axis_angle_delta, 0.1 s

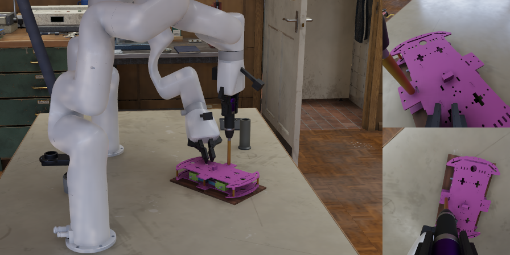R 461 30 240, 0 2 -100, -59 -81 -2, 31. L 400 71 76, 16 -75 -64, -98 -21 0, 12. Camera 208 -1636 709, 8 95 -30, 100 -8 0

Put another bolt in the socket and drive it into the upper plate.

right position: -0.2 -0.1 -0.8; rotation: -0.56 0.83 0.02 1.1; gripper: 1.9
left position: 0.0 0.1 -0.3; rotation: 0.88 0.31 0.36 0.3
